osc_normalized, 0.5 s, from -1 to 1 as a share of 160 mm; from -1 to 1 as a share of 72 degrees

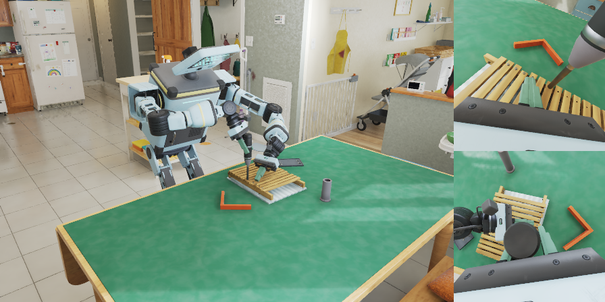R 588 -1 202, 47 22 -85, 43 -90 0, 36. L 628 24 60, 25 -81 -53, -96 -30 0, 0. Base. Camera 1716 -1017 804, -73 57 -37, 62 78 0

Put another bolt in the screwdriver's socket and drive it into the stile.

[-0.002, 0.004, 0.220, 0.000, 0.000, 0.000, 0.52, 0.001, 0.001, 0.003, 0.000, 0.000, 0.000, 1.00, 0.000, 0.000, 0.000]
